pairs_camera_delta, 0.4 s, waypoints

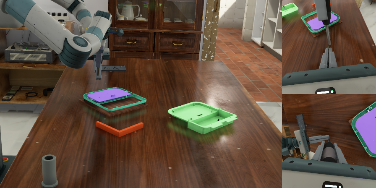R -203 -158 1962, -14 65 75, -11 74 -66, 35. L -216 -87 2062, 12 88 -46, -98 2 -20, 2. Base. Camera 654, 4 -94 -33

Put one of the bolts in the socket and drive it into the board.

R: position x=+0 y=-1 z=+0 grip=-10 | L: position x=-5 y=-6 z=-7 grip=-1 | base forward=+0 left=+0 turn_left=+0.0
